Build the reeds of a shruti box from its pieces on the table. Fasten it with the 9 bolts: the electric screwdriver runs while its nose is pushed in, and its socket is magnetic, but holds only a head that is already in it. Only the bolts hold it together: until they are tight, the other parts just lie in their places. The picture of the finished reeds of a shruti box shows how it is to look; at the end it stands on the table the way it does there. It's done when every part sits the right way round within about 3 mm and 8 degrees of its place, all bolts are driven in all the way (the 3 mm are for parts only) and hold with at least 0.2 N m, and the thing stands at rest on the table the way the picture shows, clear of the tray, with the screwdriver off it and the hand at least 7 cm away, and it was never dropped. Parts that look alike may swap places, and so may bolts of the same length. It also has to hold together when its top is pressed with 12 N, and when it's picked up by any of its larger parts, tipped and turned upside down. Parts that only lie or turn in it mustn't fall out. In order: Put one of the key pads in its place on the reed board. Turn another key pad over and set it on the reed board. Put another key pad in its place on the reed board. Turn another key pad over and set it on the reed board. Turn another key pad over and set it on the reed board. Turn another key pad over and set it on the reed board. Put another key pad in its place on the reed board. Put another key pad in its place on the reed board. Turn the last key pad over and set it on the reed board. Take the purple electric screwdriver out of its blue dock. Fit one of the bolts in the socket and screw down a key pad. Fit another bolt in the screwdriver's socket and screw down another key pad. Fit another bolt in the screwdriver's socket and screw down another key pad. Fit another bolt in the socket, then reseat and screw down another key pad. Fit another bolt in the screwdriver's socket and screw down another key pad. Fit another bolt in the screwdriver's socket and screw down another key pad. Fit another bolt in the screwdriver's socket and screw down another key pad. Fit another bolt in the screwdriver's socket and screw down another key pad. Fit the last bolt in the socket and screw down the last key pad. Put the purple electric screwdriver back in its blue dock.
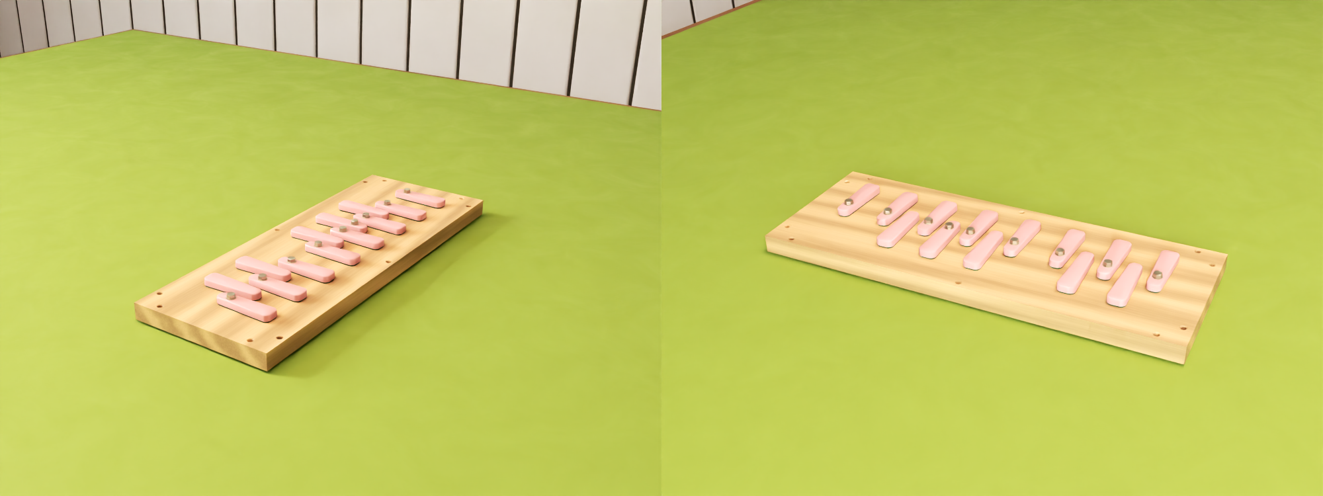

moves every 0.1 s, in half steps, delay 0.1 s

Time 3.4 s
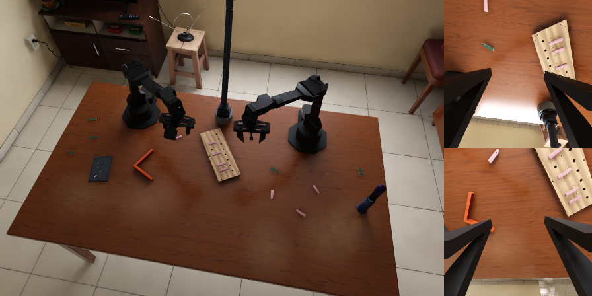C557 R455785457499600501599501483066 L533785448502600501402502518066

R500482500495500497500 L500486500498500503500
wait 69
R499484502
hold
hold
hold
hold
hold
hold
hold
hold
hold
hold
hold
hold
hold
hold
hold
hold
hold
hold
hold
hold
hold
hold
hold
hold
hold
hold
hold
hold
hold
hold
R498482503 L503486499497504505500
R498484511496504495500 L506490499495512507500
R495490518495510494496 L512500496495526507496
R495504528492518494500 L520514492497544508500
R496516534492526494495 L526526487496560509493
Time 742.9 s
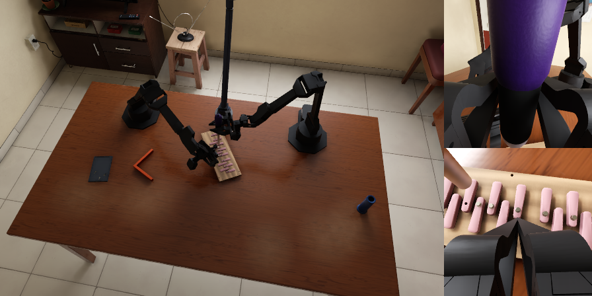C557 R497842463551582526553495415000 L487790472402496481481505598029

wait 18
R500494500497498501500
R498462489495500497500
R493430475493502493500
R479404464490502493500
R461392444484502491500
R435412421477500494500
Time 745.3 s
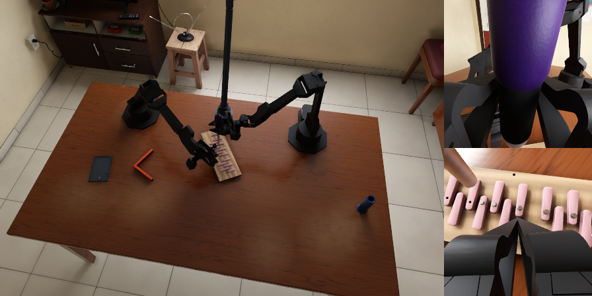C557 R495839462550582527553495415000 L487789472402496481481505598029

R409442406472498498514
R390462395470498501506
R379468397471498504500
R374470404472496505500
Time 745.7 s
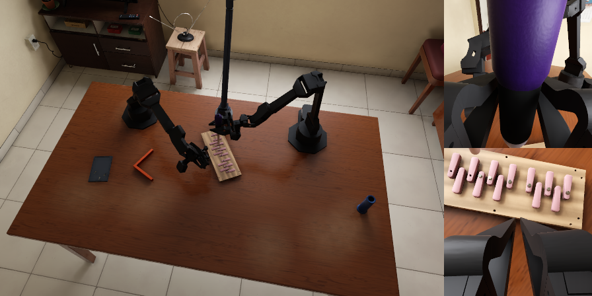C557 R481834449549585518555486417002 L487789472402496481481505598029

R373470413472496505505
R370472420474494506500
R368470427474496509500
R365470431474496509500
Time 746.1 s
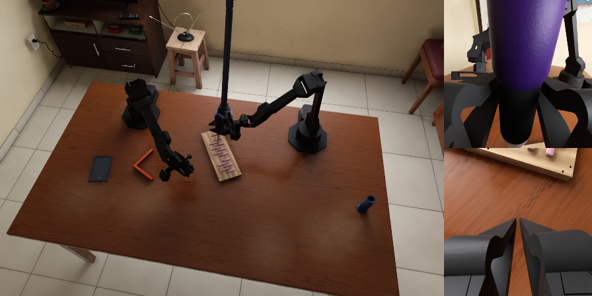C557 R461835436544589509558480422004 L487789472402496481481505598029

R363470438475494512500
R358472446475494512500
R351470451477494513504
R349468459478494514500
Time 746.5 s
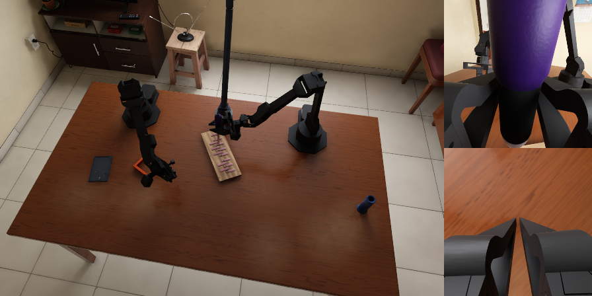C557 R440836427537593502563476426004 L487789472402496481481505598029

R347468465480494515500
R348468473481494516500
R350470482483492515503
R350468489484492516500
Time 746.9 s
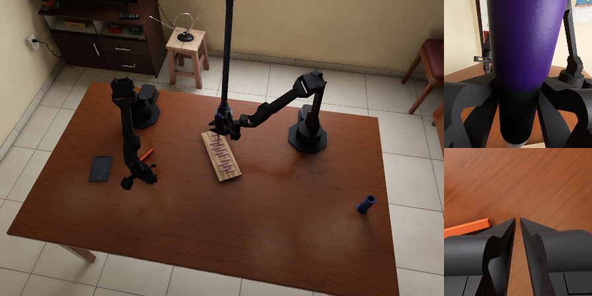C557 R416835422529596496568477431008 L487789472402496481481505598029

R348470495486492517500
R348470502488492518500
R346472508489492519500
R346474516489492519500
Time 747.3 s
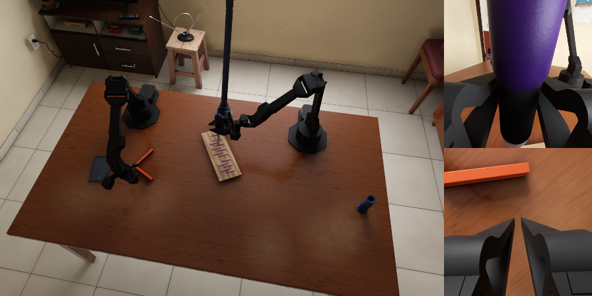C557 R392835422520598494574481436008 L487789472402496481481505598029

R346474523491492520505
R348472531492492519500
R352468539494492520500
R355466548495490521500
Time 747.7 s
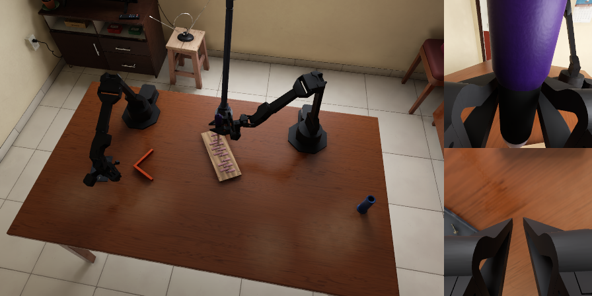C557 R369835427511599494579487440013 L487789472402496481481505598029

R358468555498490520500 L501446496498500513500
R365470558498490520500
R382488555500492517500
R413520545501494513503
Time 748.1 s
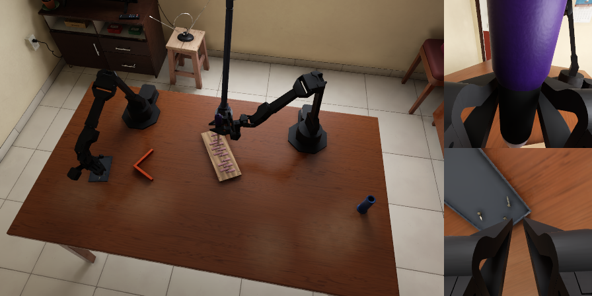C557 R347835436502600496584496445013 L487789472402496481481505598029

R446544529
R475548515499498504500
R489542505499498502496
R494524501500500500500
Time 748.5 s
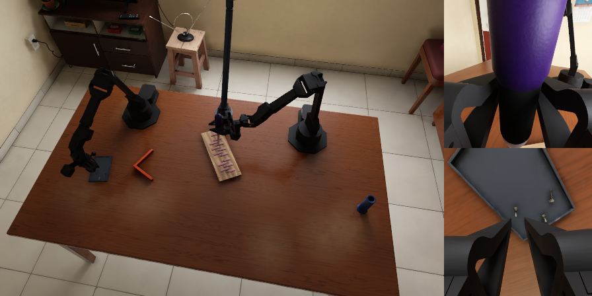C557 R339841441498600497585500447016 L487789472402496481481505598029

R494512498
hold
hold
hold
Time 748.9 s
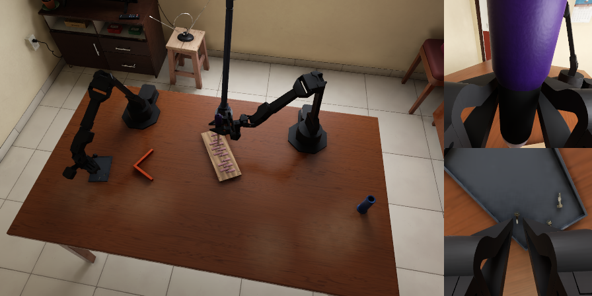C557 R339845441498600498585500447012 L487789472402496481481505598029

R494494498
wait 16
R496496499
R497500498
R498504499
R499504497
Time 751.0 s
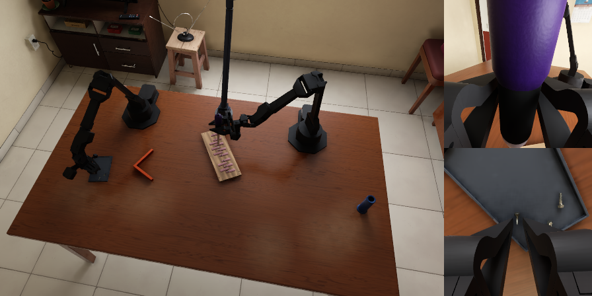C557 R339845441498600498585500447012 L487789472402496481481505598029

R501504498
hold
R499502497
R499504497
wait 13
R499504497499500502496
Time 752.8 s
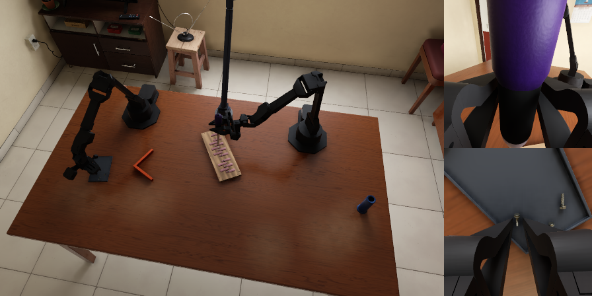C557 R339846441498600498585500447012 L487789472402495481481505598029

hold
hold
R501504498499500502497
hold
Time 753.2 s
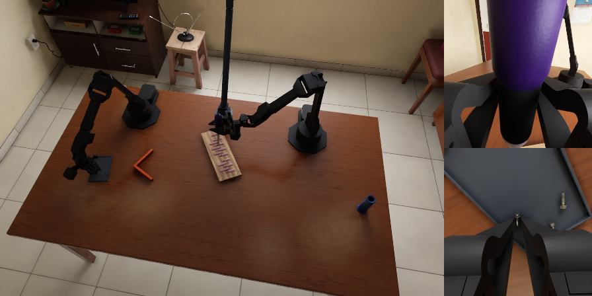C557 R339846441498600497585500447002 L487789472402495481481505598029

hold
hold
R501504498499500502497
hold
hold
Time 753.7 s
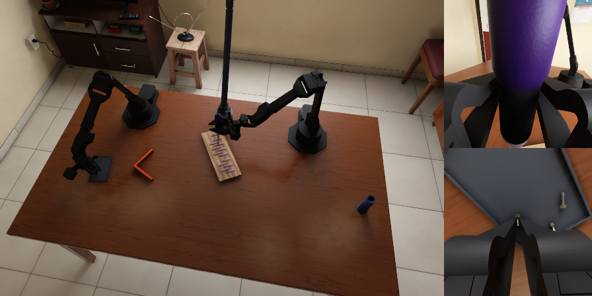C557 R339846441498600497585501447001 L487789472402495481481505598029

R501504498498500499504
hold
hold
hold
hold
